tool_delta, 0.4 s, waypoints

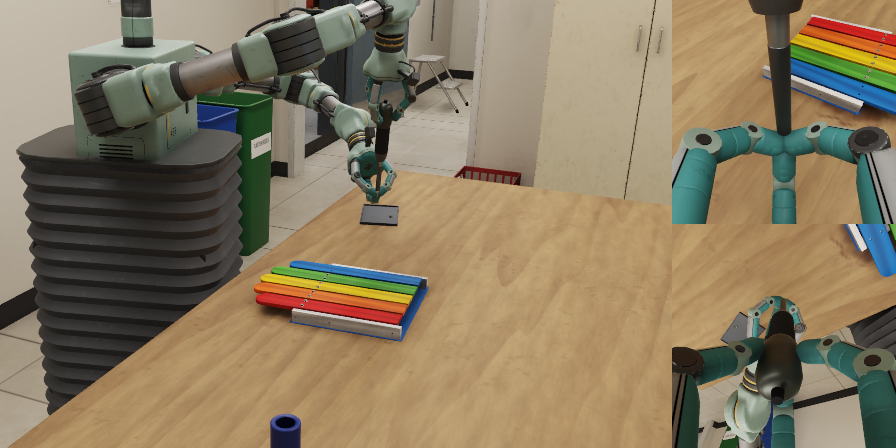R 107 333 1615, -2 97 23, -100 -1 -5, 28, tips 0 -26 144, 18 9 143, -18 10 143. L 106 526 1657, 22 50 -84, -81 -38 -44, 0, tips 0 7 133, 6 -4 134, -7 -4 133. Base. Camera 1421, 1 34 94, 100 -2 0

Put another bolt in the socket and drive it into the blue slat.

R505499502500500500485t499516493i487491493m515488491 L500500500t500495497i494503495m506504496 B500500500
